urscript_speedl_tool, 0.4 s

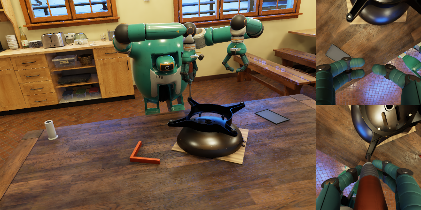R 135 360 1096, 1 100 -2, -70 -1 -71, 18, tips 0 -19 146, 12 16 146, -12 17 146. L 364 346 1112, 0 100 1, -86 0 51, 13, tips 0 15 129, 12 -15 131, -12 -14 130. Base. Camera 614, -3 41 91, 100 8 0

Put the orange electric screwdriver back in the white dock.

speedl(in_tool([0.000, 0.000, 0.000, 0.00, 0.00, 0.00]), a=5) # right
rq_move(249) # right
set_thumb([0.000, 0.000, 0.000]) # right
set_index([0.000, 0.000, 0.000]) # right
set_middle([0.000, 0.000, 0.000]) # right
speedl(in_tool([0.000, 0.000, 0.000, 0.00, 0.00, 0.00]), a=5) # left
rq_move(229) # left
set_thumb([0.000, 0.000, 0.000]) # left
set_index([0.000, 0.000, 0.000]) # left
set_middle([0.000, 0.000, 0.000]) # left
set_base([0.000, 0.000, 0.000])
